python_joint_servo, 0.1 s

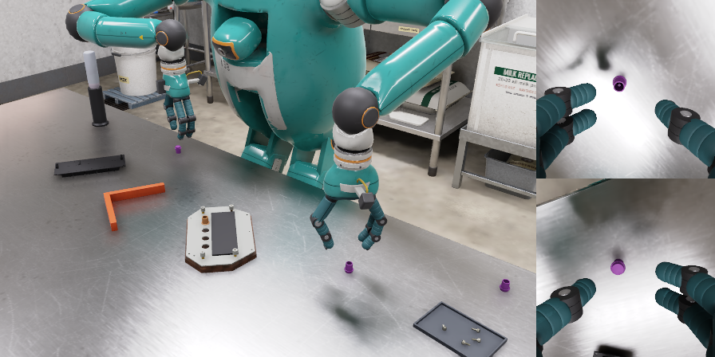R joints 74 47 -73 137 68 -94 29, 272 -97 70, 0 -1 -100, 26 97 -1, 47, tips 0 -33 145, 12 31 147, -12 31 147. L joints 53 96 -60 97 -85 65 -24, 404 504 70, 0 0 -100, 77 -64 0, 46, tips 0 32 145, 12 -31 147, -12 -31 147. Torso joints 457. Base. Camera 1081 932 608, -66 -59 -47, -66 75 -1
right.servo_j([1.283, 0.823, -1.267, 2.397, 1.188, -1.635, 0.499])
right.gripper.move(0.047)
right.move_thumb(0.000, -0.033, 0.145)
right.move_index(0.012, 0.031, 0.147)
right.move_middle(-0.012, 0.031, 0.147)
left.servo_j([0.926, 1.672, -1.049, 1.696, -1.484, 1.143, -0.421])
left.gripper.move(0.046)
left.move_thumb(0.000, 0.032, 0.145)
left.move_index(0.012, -0.031, 0.147)
left.move_middle(-0.012, -0.031, 0.147)
torso.move(0.457)
base.move(0.000, 0.000, 0.000)

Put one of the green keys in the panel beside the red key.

right.gripper.move(0.048)
left.servo_j([0.921, 1.670, -1.052, 1.693, -1.486, 1.136, -0.423])
left.gripper.move(0.045)
left.move_thumb(0.000, 0.030, 0.145)
left.move_index(0.012, -0.030, 0.147)
left.move_middle(-0.012, -0.030, 0.147)
